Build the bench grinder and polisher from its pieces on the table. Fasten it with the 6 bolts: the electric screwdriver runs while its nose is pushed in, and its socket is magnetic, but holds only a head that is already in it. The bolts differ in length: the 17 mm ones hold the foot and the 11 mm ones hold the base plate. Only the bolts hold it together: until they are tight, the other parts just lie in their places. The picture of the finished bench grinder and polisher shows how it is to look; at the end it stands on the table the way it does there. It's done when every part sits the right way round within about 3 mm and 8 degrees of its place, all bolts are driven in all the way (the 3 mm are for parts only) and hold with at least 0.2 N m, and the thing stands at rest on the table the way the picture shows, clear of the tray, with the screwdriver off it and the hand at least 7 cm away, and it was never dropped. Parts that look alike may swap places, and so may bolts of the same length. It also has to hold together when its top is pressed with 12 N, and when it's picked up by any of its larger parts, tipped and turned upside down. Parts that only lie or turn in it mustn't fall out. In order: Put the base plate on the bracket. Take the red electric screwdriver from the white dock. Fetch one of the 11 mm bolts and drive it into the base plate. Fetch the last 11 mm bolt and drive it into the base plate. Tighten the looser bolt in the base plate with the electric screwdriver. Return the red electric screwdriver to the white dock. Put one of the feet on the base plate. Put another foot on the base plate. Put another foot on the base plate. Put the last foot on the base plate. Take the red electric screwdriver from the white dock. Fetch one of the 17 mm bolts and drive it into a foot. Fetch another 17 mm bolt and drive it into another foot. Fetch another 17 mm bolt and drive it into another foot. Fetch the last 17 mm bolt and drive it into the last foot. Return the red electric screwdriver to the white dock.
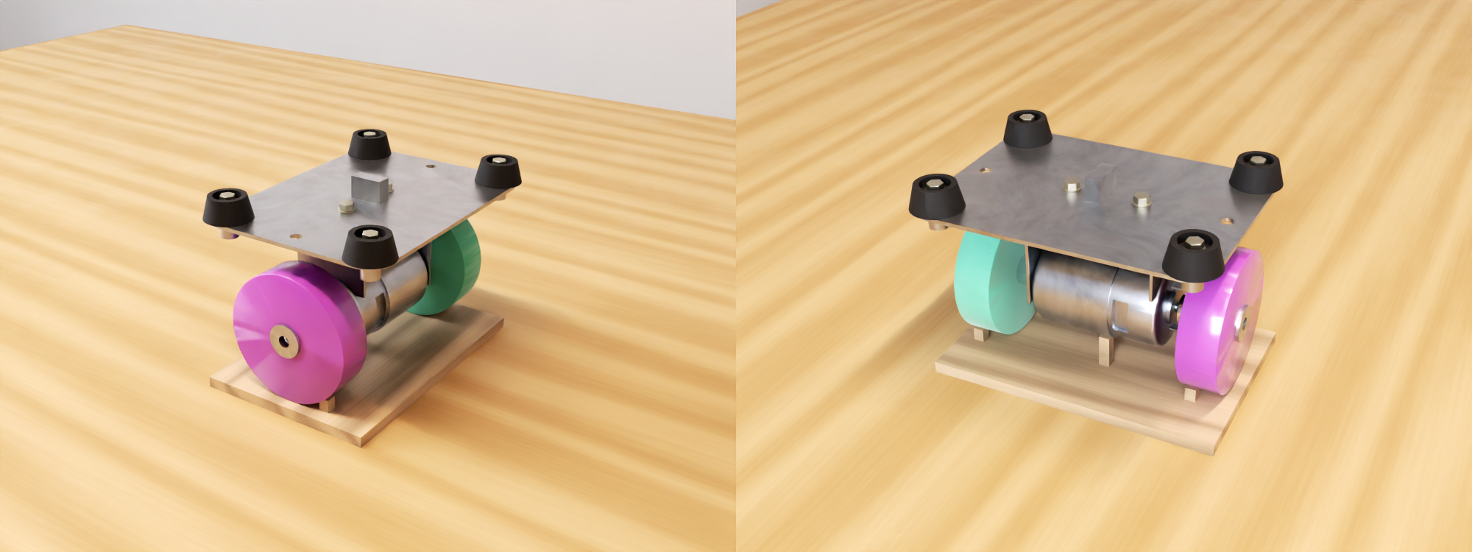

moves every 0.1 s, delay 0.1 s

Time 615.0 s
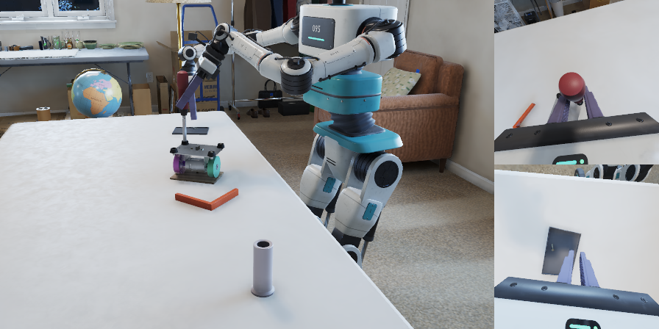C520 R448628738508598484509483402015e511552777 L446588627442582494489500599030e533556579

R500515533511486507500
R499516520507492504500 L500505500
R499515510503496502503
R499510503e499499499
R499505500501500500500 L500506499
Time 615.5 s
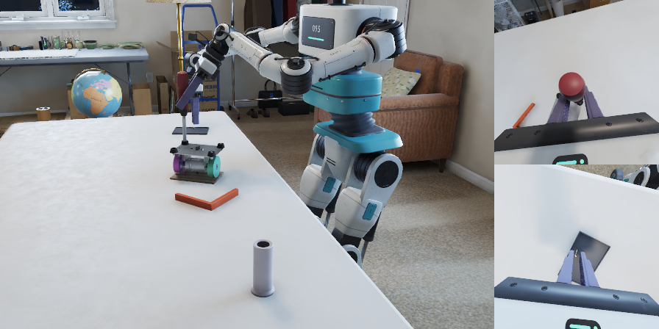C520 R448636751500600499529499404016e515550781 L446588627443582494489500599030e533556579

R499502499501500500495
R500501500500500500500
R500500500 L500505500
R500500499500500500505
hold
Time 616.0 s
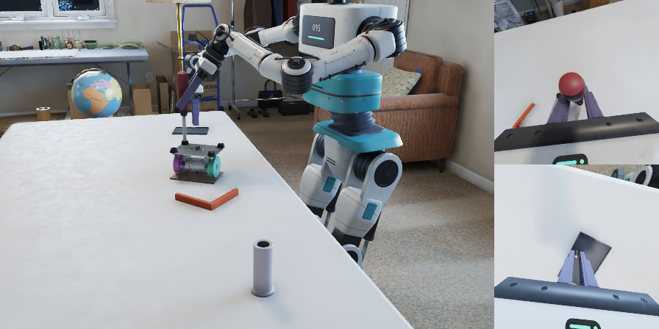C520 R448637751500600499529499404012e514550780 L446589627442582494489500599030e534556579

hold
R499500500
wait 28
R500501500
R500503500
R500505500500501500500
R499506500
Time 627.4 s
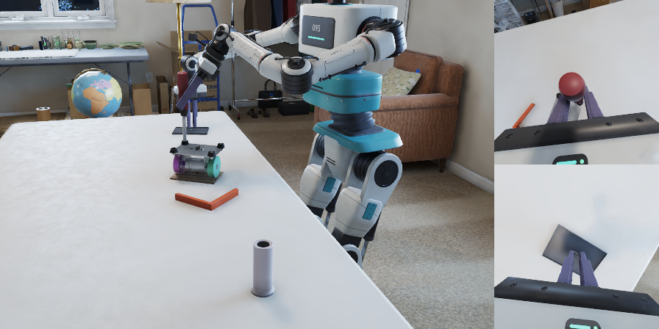C520 R444638745500600499591501542013e510553776 L446589627442582494489500599030e534556579

R500500499500466500503
R501500499500466500496
R500500500500467500500
R500500501500469500500
R500501500500473500500
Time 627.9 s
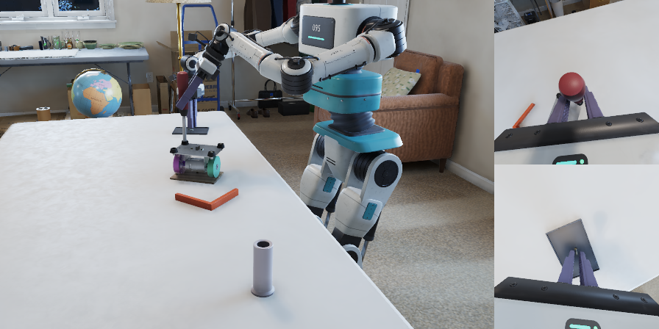C520 R444638745500600499548501588012e510553776 L446589627442582494489500599030e534556579

R500501499500481500500
R500501499500489500500
R500500500500495500500
hold
hold
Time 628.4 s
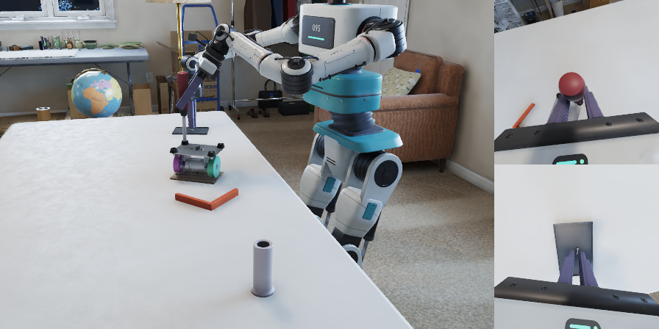C520 R444638745500600499524501597012e510553777 L446589627442582494489500599030e534556579

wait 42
R499503500
R499505500501499500500
R499507500501498500500
R500507500500498500500
R500506500
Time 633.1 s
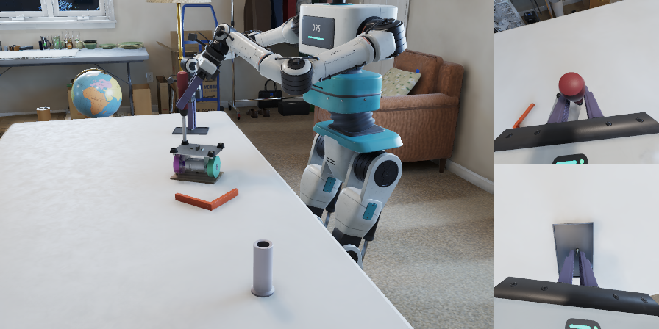C520 R444640745500600500522500598012e510553776 L446589627442582494489500599030e534556579

R500505500e498498499
R500504500
R499502500
hold
hold
R499501500500500500496
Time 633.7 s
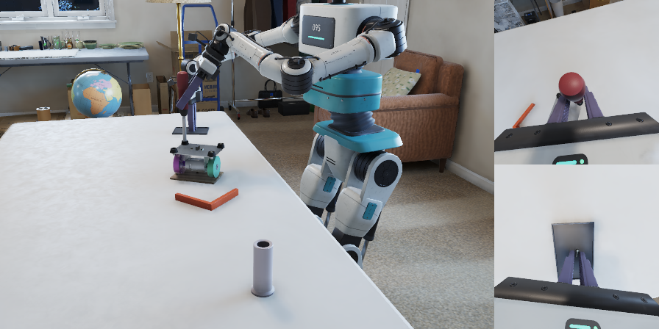C520 R444642745500600500522500598012e510553776 L446589627442582494489500599030e534556579

hold
hold
hold
R500501500500500500497
hold
hold
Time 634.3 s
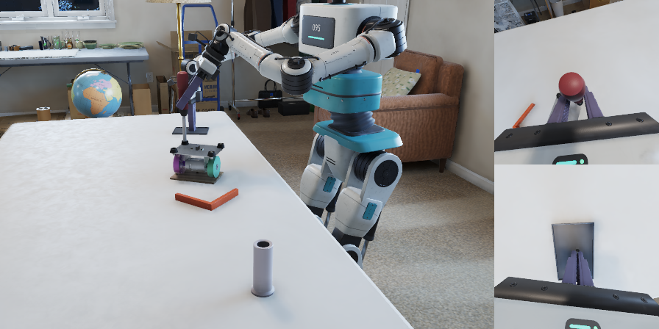C520 R444642745499600500522500598003e510553776 L446589627442582494489500599030e534556579

hold
R500501500500500500497
hold
hold
R500501500500500499505
hold
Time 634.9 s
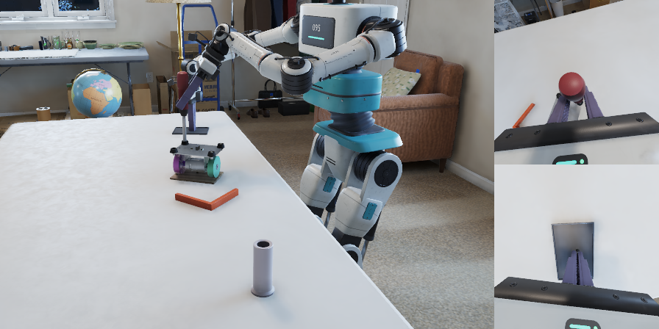C520 R444642745499600500522500598002e510553776 L446589627442582494489500599030e534556579

hold
hold
hold
hold
R499500500
R500493499 L500503500
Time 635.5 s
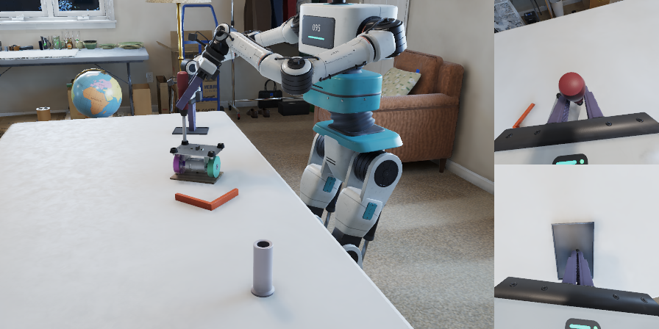C520 R444642745500600500522500598002e510553775 L446589627442582494489500599030e534556579

R500485497499502500500 L500501500
R500480493498507499500 L500498500
R500480487496512498500 L500495500
R500485479493520497500 L500489499
R500490473492527496500 L500481498
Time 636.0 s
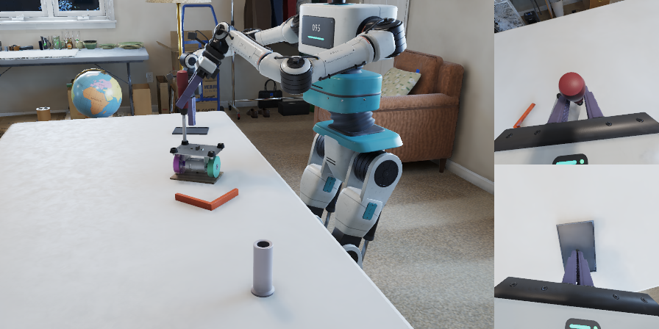C520 R444634742501600496531503595002e510551776 L445588627443582494489500599030e533555579

R501492469491530495500 L498474493
R500493467490531494500 L495473486
R500494467490531492500 L493473475
R501495467491531491500 L492475468
R501495466491531490500 L490478467
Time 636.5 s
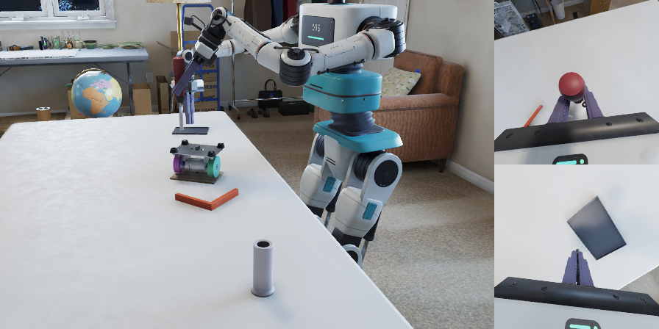C520 R444629726504597477578511562002e508553774 L443575620443582494490500599030e532548577

R501494466491530489500 L490481470
R500494466491530488500e495504494 L493487479
R499493467491530487500 L497492488
R500493467491529485500 L499496495
R501494468491528483500
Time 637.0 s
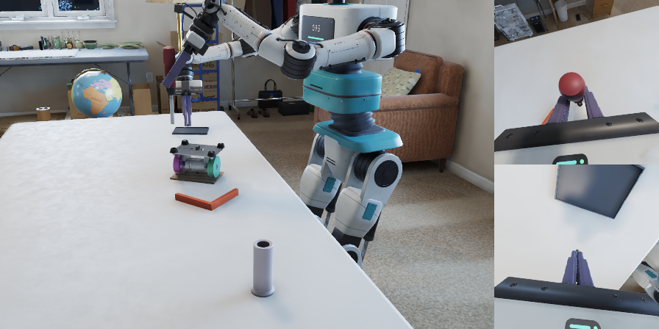C520 R444626707506590458600497507002e505556770 L439567607443582494490500599030e534544573

R500494468492527482500
R499493467492527482500
R499492467492526481500
R500492469492525480500
R500492469492524478500e495505491
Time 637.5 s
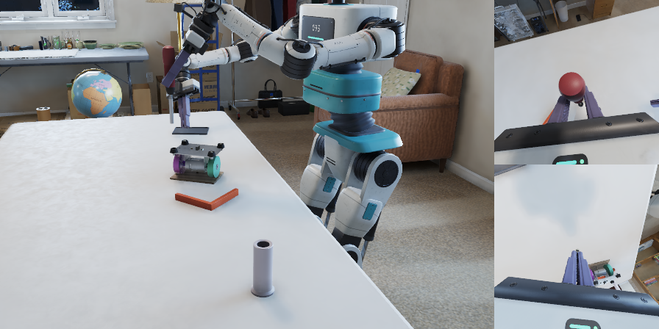C520 R444622688509579440583461461002e503561765 L439567606443582494489500599030e534543572

R500492468493523477500
R500492468493523477500
R501492468493522476500
R501492468493520475500
R501492468493519474500
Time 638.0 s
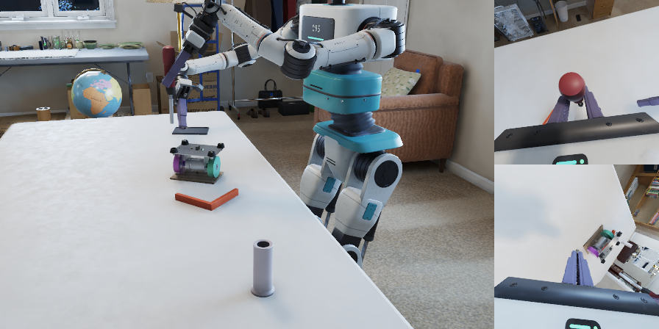C520 R443618672510567426541429442002e500565760 L439567606443582494489500599030e534544572

R500492468493519473500
R499492468493518472500
R500492469494516471500
R499492470494515471500
R500492469494514471500
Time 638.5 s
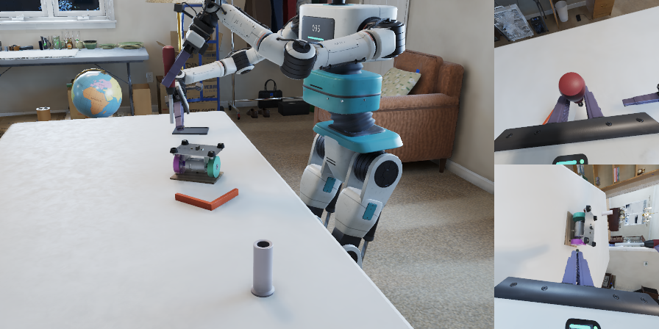C520 R443613654513549414479416449002e498571750 L439567606443582494489500599030e533544572

R501492468494513470500e496506482
R500492469494512469500
R499492470494511469500
R500491469494509469500
R500490469494508469500
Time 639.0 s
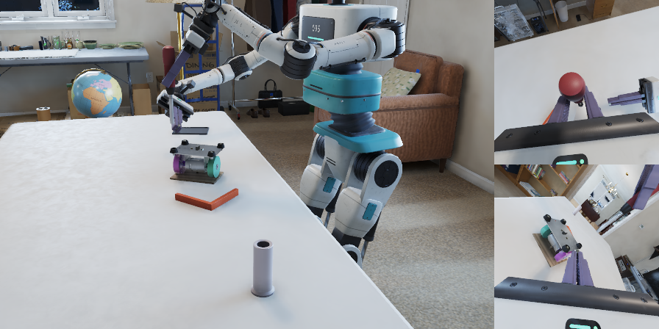C520 R442609635514528405421445473002e496575739 L439567606443582494489500599030e533544572

R500490470494507469500
R501492470495506471500
R501494469496504478500
R501497468497503486500
R502500470499502493500
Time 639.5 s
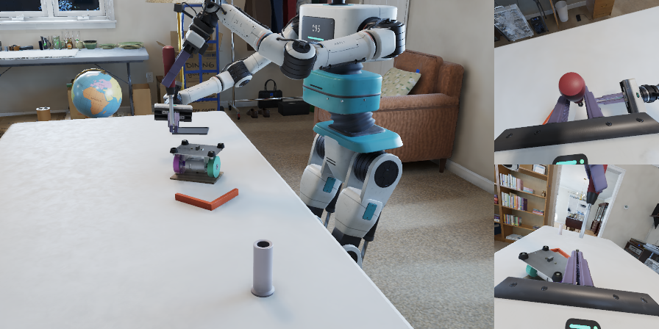C520 R442604620513511401402490486002e495578724 L439567606443582494489500599030e533544573

R502501475500501497500
R501501483
R501502490
R501501496
R500500499
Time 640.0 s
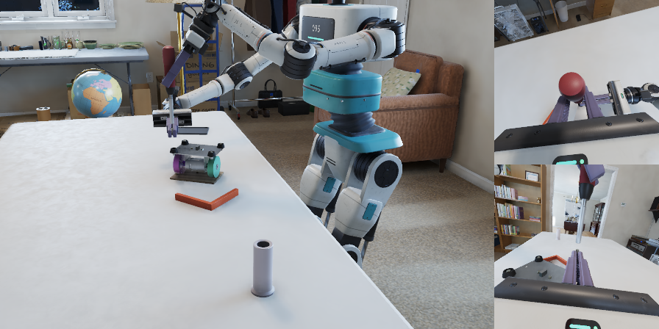C520 R442604607512507401401500488002e495578713 L439567606443582494489500599030e533544572

hold
hold
hold
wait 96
L500501500
L500505500
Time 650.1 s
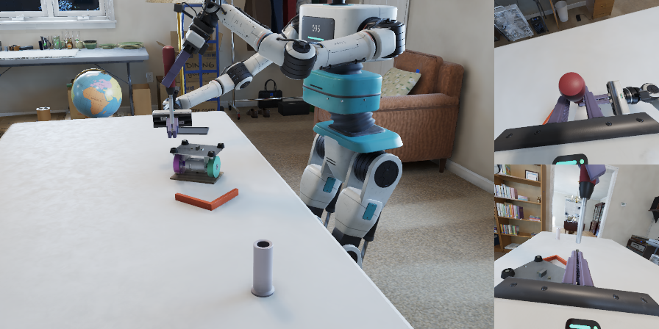C520 R442605606512508401401500488002e495578713 L439567606443582494489500599030e534544572

L500508500
L500508500
R500499500 L500506500
L500503499
L500501499
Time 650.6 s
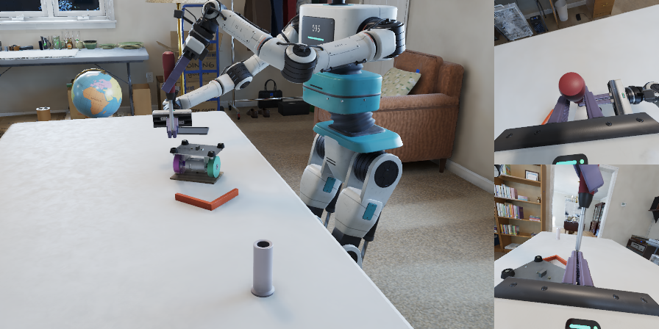C520 R442605606512508401401500488002e495578713 L438571606443582494489500599030e534546572

hold
L500500500
L501501500
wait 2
L501501500500500499500
R500498500499500500500 L501501501
hold
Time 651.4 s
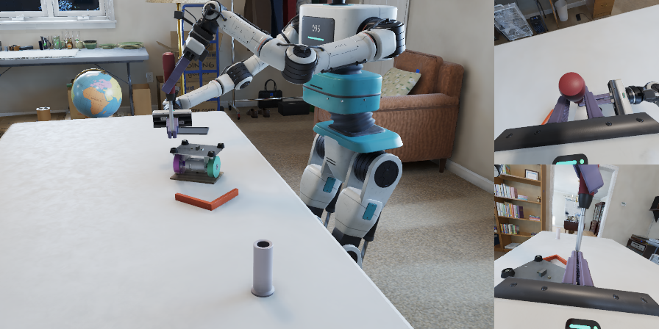C520 R442605606512508401401500488002e495578713 L438571606443582494489500599030e534546572

hold
L501502501
L501503500
L501504500
L501505500
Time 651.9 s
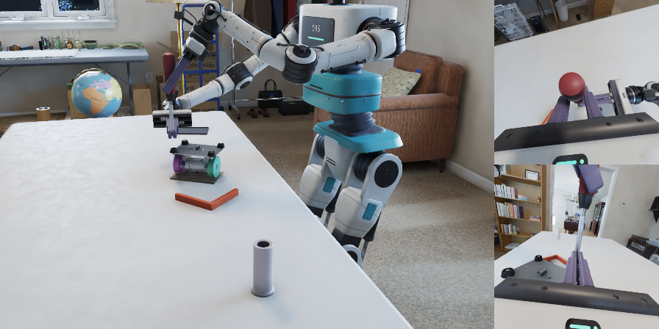C520 R442605606512508401401500488002e495578713 L439572606443582494489500599030e534547572

R500497500 L501506500
hold
L501505500
L501506500
hold
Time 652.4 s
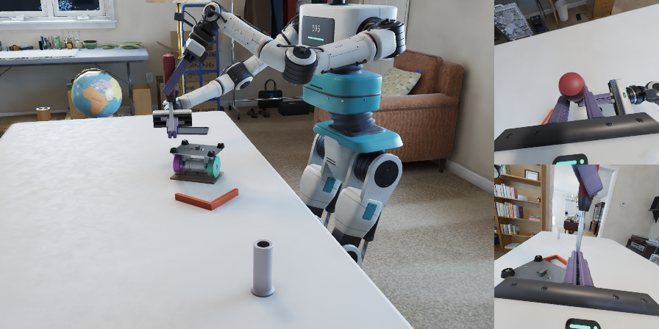C520 R442605606512508401401500488002e495578713 L438573606443582494489500599030e534547572

hold
hold
R500497500499500500505
L501501500
L501498499
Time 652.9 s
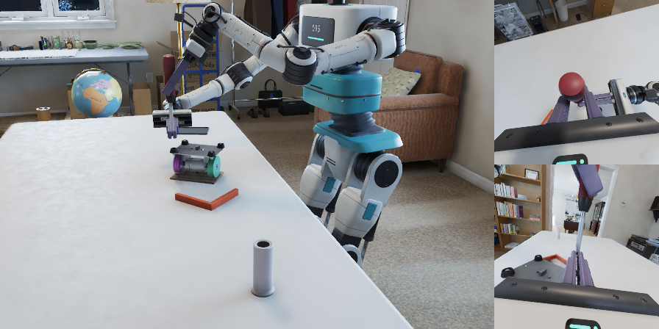C520 R442605606512508401401499488003e495578713 L438573606443582494489500599030e534547572

L501498499
R500499500499500500505
hold
hold
hold
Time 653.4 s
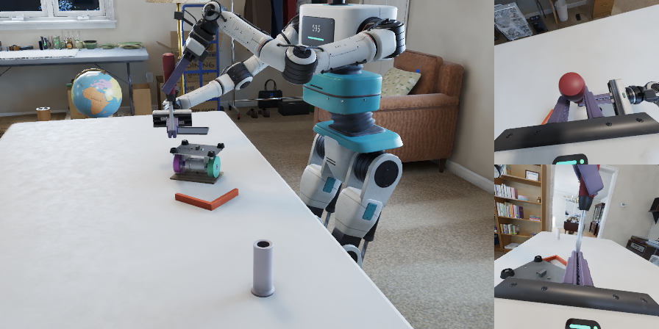C520 R442605606512507401401499488002e495578713 L438572606443582494489500599030e534547572

R500499501
hold
hold
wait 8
R500499500500500500515
R500499500500500500512
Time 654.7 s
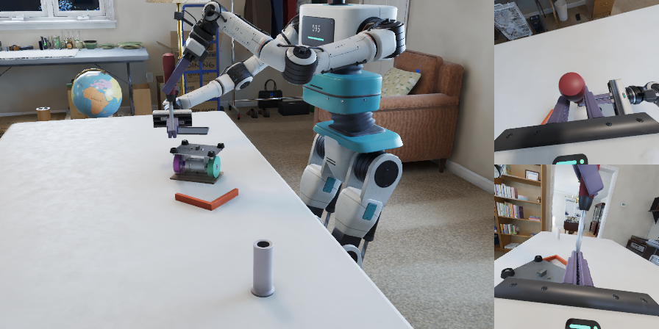C520 R442605606512507401401499488002e495578713 L439572606443582495489499599030e534547572

hold
hold
R501499501499500499519
R500499505
R500498509500500500540
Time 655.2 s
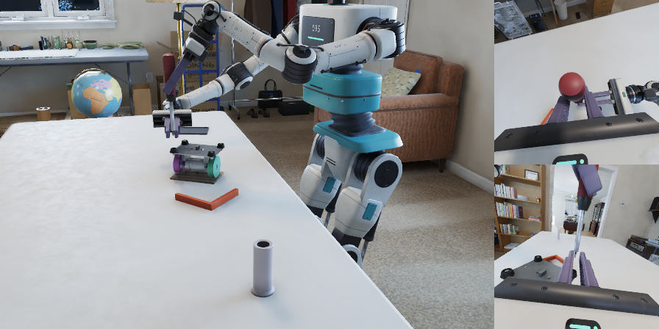C520 R442605606512507401401500488014e495578713 L439572606444583495490499599030e534547572

R499498514500500500540
R498498518499500500540
R499501518500499500537 L500501501e501498498
R499500516 L500505501
R499500511500500500500 L500509500
